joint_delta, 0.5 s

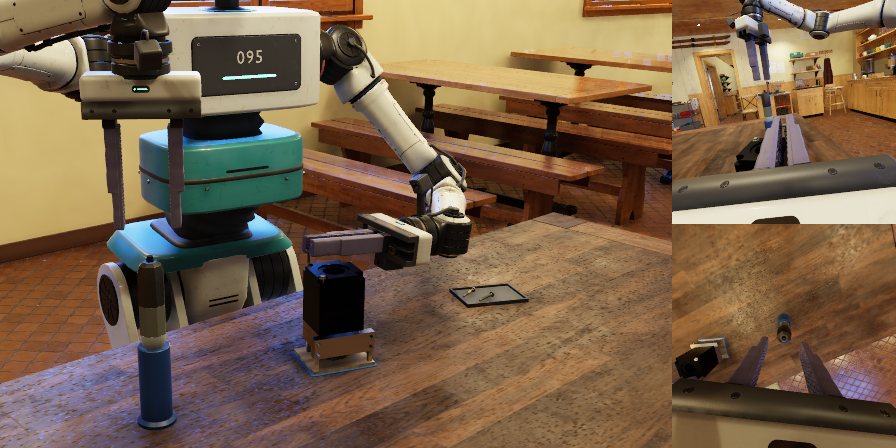R joints 108 50 -91 81 -81 104 -124, 511 -332 1024, 0 0 -100, -42 -91 0, 52. L joints 30 30 -48 89 -43 51 -92, 442 -56 924, 0 -100 9, -100 0 2, 8. Torso joints 320. Base. Camera 1441 -697 1311, -79 54 -29, 56 83 2

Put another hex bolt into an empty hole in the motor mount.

L495494501486500508487492 B500500500
